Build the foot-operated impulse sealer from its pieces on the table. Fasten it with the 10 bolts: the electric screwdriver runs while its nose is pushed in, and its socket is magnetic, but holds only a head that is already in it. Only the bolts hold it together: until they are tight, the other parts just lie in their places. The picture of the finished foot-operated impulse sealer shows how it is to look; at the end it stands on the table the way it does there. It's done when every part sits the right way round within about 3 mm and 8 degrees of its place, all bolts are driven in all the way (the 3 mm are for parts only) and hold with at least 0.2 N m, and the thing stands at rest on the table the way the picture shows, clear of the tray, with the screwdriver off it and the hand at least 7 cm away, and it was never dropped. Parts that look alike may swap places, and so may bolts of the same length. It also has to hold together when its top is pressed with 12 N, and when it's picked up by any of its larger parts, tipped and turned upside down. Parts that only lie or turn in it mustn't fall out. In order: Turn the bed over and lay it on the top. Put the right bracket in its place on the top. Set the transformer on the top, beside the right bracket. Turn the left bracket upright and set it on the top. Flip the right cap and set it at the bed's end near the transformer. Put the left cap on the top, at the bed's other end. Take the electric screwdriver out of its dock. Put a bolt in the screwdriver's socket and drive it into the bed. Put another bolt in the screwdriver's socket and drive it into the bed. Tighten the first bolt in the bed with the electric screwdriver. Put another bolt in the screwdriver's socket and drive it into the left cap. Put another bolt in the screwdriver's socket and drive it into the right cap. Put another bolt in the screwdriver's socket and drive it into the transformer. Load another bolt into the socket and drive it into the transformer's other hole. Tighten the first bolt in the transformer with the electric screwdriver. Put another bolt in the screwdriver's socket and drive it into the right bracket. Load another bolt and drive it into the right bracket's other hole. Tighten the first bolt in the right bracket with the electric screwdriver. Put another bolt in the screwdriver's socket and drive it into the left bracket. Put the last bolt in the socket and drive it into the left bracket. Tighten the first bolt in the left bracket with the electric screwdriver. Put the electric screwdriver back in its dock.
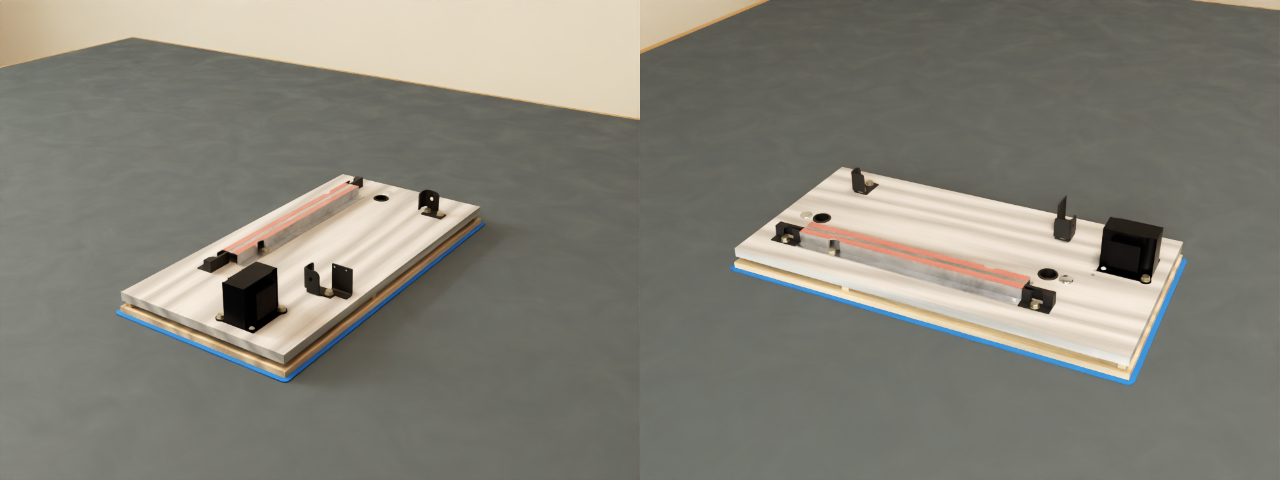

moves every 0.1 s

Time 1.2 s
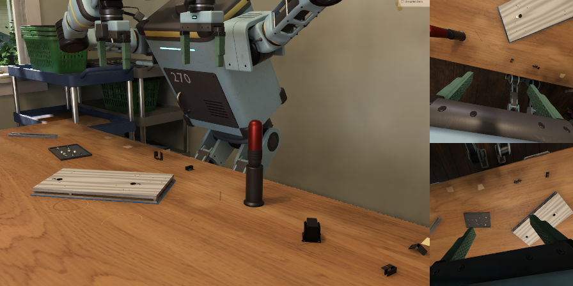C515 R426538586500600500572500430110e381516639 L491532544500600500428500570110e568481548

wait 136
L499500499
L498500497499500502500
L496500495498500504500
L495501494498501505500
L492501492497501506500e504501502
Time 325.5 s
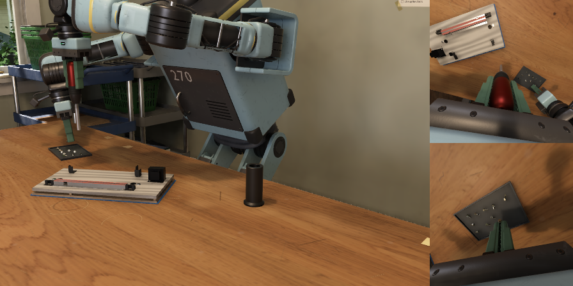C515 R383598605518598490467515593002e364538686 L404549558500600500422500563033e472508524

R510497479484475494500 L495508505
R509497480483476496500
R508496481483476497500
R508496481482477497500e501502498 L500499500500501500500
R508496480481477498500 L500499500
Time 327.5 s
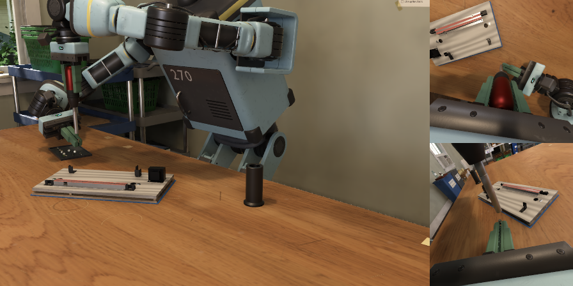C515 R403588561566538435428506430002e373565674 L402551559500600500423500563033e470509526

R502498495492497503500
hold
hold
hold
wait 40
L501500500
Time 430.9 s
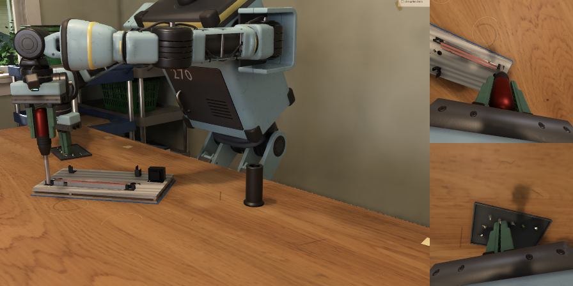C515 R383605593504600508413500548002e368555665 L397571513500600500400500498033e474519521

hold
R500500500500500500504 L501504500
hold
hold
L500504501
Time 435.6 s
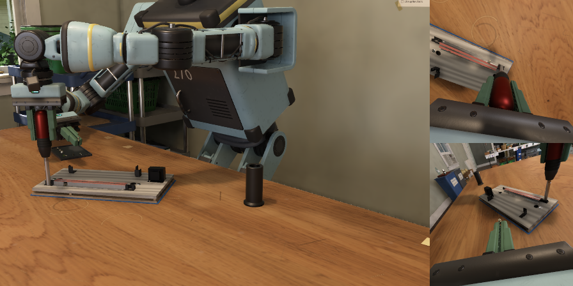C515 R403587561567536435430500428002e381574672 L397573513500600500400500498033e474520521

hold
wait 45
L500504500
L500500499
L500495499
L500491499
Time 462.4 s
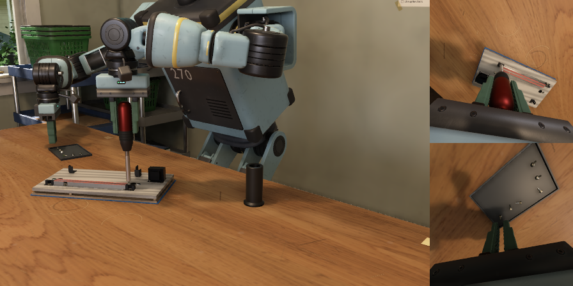C515 R368599606500600500517500401010e367549683 L448566504500600500400500498033e524521496

R506504501500508500500 L500508500
R508504501500509500500 L501507500
R508504501500509500500 L501504500
R507505501500509500500 L500503501
R505506501500508500500 L500502501
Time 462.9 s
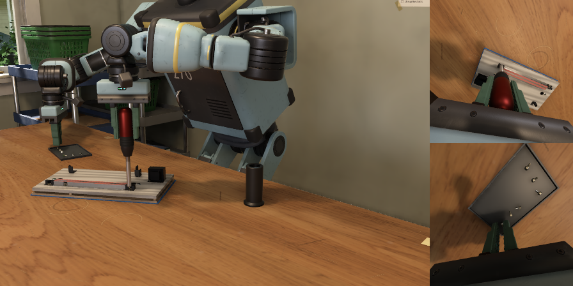C515 R372601606500600500500500400010e368551683 L448570504500600500400500498033e525523496

R503506500 L500501500
R502506500
R500506500
R500505500
R500503500
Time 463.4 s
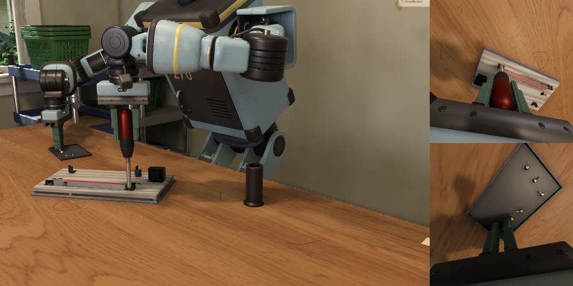C515 R373605606500600500497500400010e369552683 L448570504500600500400500498033e525523496

hold
hold
hold
Le498513501
hold
hold
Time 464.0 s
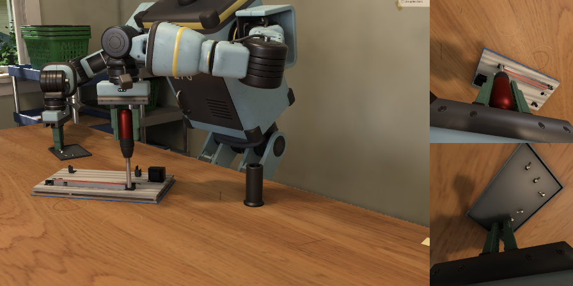C515 R373605606500600500497500400010e369553683 L448570504500600500400500498033e524527497

R500500500500501500500
hold
R500500500
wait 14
R500500500500500500497
L499499500
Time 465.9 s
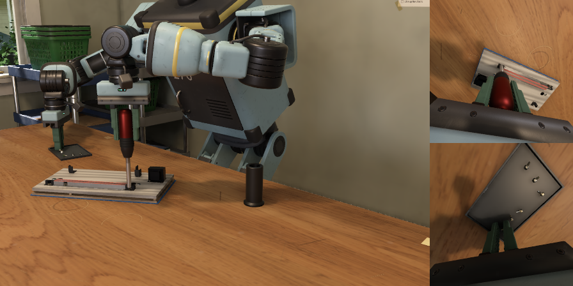C515 R373605606500600500496500400009e369553683 L448570504500600500400500498033e524526497

hold
hold
hold
R500500500500500500497 L500501500
L500502500
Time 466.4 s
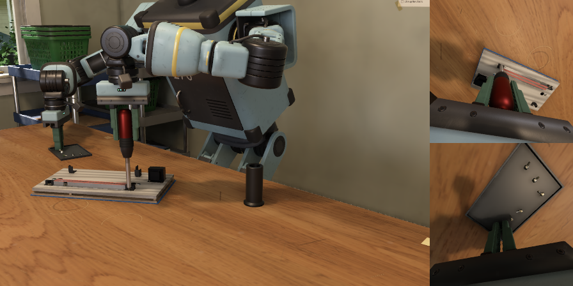C515 R373605606500600500496500400006e369553683 L448570504500600500400500498033e524527497

L500504500
L499505500
R504498501
R508496501 L500504500
R510496502
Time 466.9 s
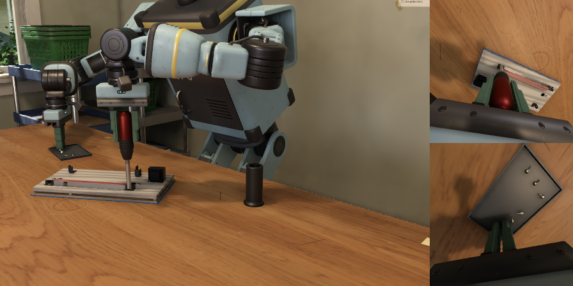C515 R374604607500600500496500400006e369553683 L448571504500600500400500498033e524527497

R511498502 L501503500
R510500501
R508502501 L500503501
R506504501
R505504501 L499503500
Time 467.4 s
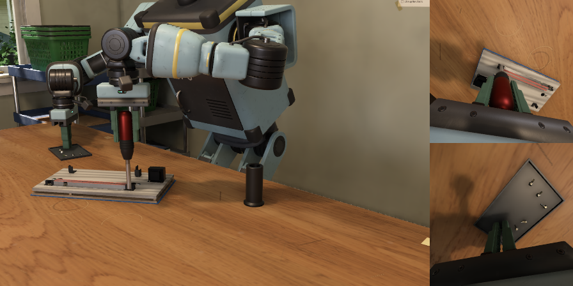C515 R379604607500600500496500400006e369553684 L448571504500600500400500498033e524527497

R504502500
L500503500
hold
hold
hold
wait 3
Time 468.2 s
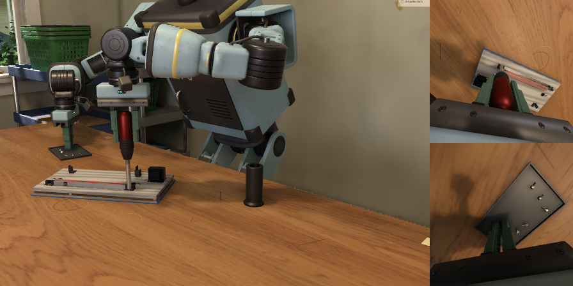C515 R380605607500600500496500400006e369554684 L448571504500600500400500498033e524527497

Le498519503
hold
hold
hold
hold
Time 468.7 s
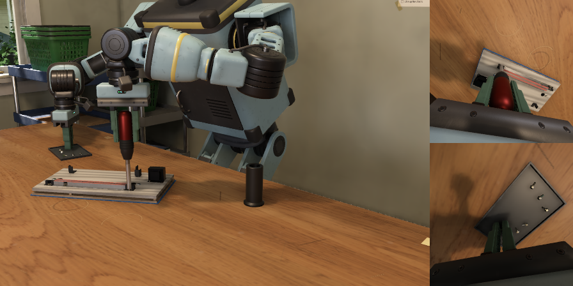C515 R380605607500600500496500400006e369554684 L448571504500600500400500498033e524531497

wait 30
R500501500500500500506
L500504499
L500505499
L500506499
R499496500 L500506500
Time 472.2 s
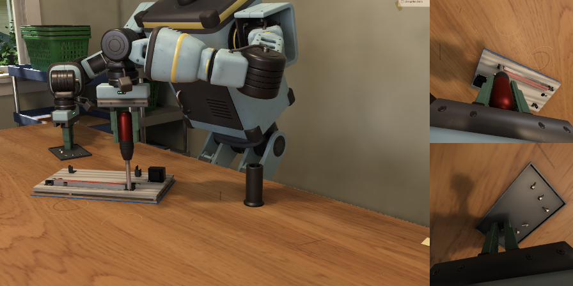C515 R380605608500600500496500400012e369554684 L448572504500600500400500498033e524532497

R497488499500500501500 L500506500
R493485499500500504500 L500506500
R487487499500500507503 L500506500
R487492499500500506500 L500506500
R493496499500500503500 L500506500
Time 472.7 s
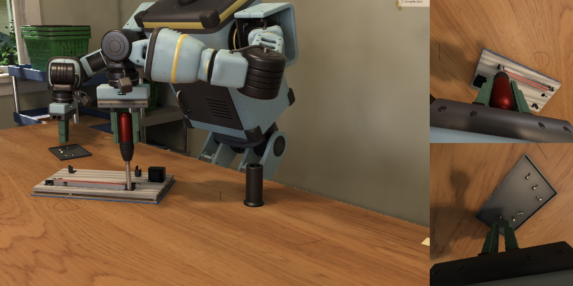C515 R376599607492600500496500400012e368551683 L448572504500600500400500498033e524532497

hold
R500500499501500501503
R500501499501500500496
R500501499500500500500
R500500500
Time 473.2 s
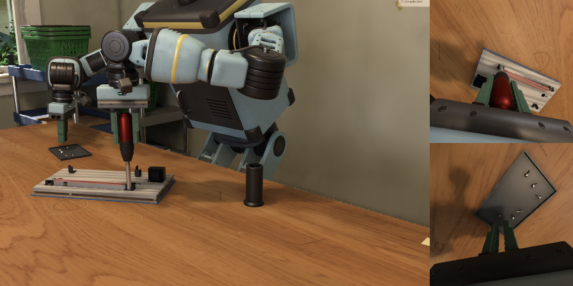C515 R376599607491600501496500400011e368551682 L448572504500600500400500498033e524532497

hold
hold
hold
hold
hold
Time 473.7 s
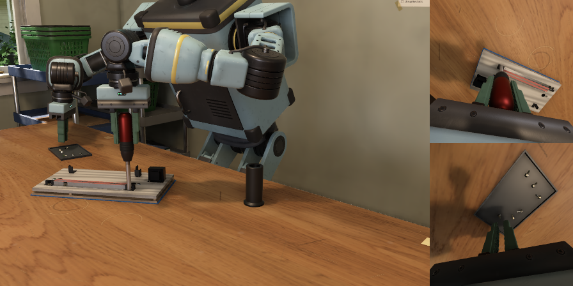C515 R376599607491600500496500400011e368551683 L448572504500600500400500498033e524532497

hold
hold
hold
hold
hold
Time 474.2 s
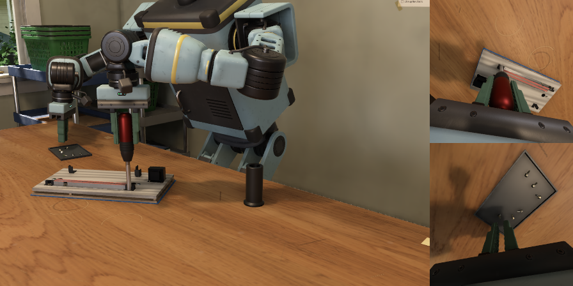C515 R376599607491600501496500400011e368551683 L448573504500600500400500498033e524532497

hold
hold
hold
hold
hold
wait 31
